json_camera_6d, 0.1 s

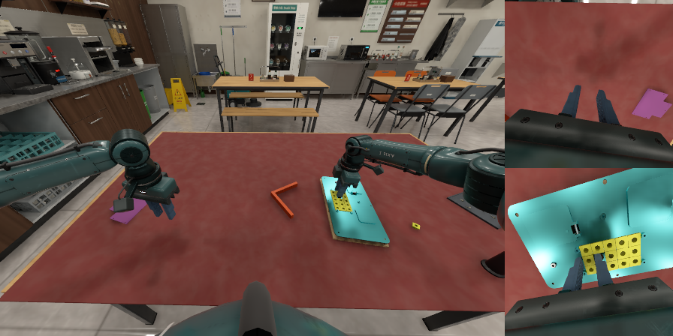R 344 92 666, 1 79 62, -17 61 -77, 23. L -242 124 465, 1 79 61, -97 -13 18, 30. Base. Camera 517, 0 -79 -61
{"right": {"position": [0.344, 0.092, 0.666], "rotation": [0.985, 0.096, -0.145, -0.173, 0.611, -0.772], "gripper": 0.023}, "left": {"position": [-0.242, 0.124, 0.465], "rotation": [-0.228, 0.598, -0.769, -0.974, -0.134, 0.184], "gripper": 0.030}, "base": [0.000, 0.000, 0.000]}

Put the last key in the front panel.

{"right": {"position": [0.344, 0.090, 0.666], "rotation": [0.985, 0.096, -0.144, -0.173, 0.611, -0.772], "gripper": 0.023}, "left": {"position": [-0.242, 0.124, 0.465], "rotation": [-0.228, 0.598, -0.769, -0.974, -0.134, 0.184], "gripper": 0.030}, "base": [0.000, 0.000, 0.000]}
